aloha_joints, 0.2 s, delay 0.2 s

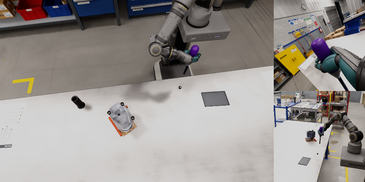R joints 40 48 -7 84 63 107 -60, 413 -123 276, -39 88 -26, 91 40 0, 0, tips 12 37 102, 18 48 103, 3 38 103. Torso joints 582. Base. Camera 897 -441 870, -46 0 -89, 8 100 -4
[0.704, 0.833, -0.120, 1.467, 1.103, 1.861, -1.039, 0.00, 0.012, 0.037, 0.102, 0.018, 0.048, 0.103, 0.003, 0.038, 0.103, 0.582, 0.000, 0.000, 0.000]

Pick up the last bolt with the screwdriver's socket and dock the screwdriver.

[0.714, 1.177, 0.005, 1.117, 0.967, 1.858, -1.043, 0.00, 0.011, 0.041, 0.101, 0.017, 0.047, 0.103, 0.003, 0.036, 0.102, 0.581, 0.000, 0.000, 0.000]
